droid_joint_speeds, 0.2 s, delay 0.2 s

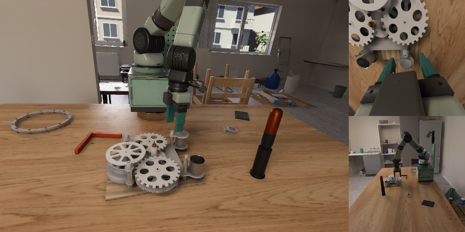R joints -41 43 -33 126 53 25 39, 369 51 881, 1 -4 -100, -96 -28 0, 66. Camera 930 -52 1158, -90 16 -40, 15 99 6

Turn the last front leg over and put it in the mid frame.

[-0.56, -0.11, 0.01, 0.21, -0.34, -0.44, -0.20, 0.30]
